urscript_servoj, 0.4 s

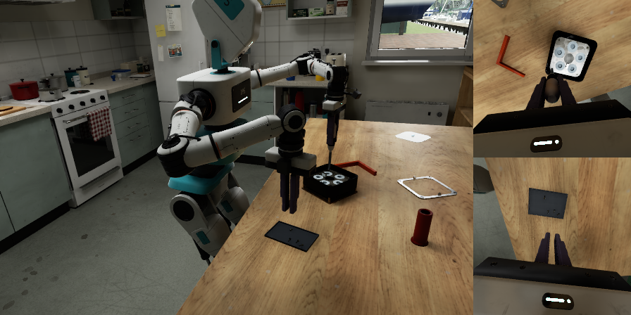R joints 64 70 -52 105 -95 105 -43, 421 -392 162, 0 0 -100, 96 -26 0, 12. L joints 104 27 -98 90 103 -89 47, 481 110 191, -1 0 -100, -26 -97 0, 29. Torso joints 321. Base. Camera 588 -1168 650, -35 85 -39, 93 36 -5
servoj([1.1146, 1.2181, -0.9019, 1.8296, -1.6583, 1.8387, -0.7565]) # right
rq_move(230) # right
servoj([1.8150, 0.4746, -1.7077, 1.5739, 1.7974, -1.5559, 0.8170]) # left
rq_move(197) # left
set_torso([0.321])
set_base([0.000, 0.000, 0.0000])

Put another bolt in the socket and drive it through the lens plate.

servoj([1.1153, 1.2167, -0.9021, 1.8278, -1.6587, 1.8396, -0.7572]) # right
servoj([1.8177, 0.4755, -1.7057, 1.5762, 1.7933, -1.5557, 0.8198]) # left
rq_move(255) # left
set_base([0.000, 0.000, -0.0005])
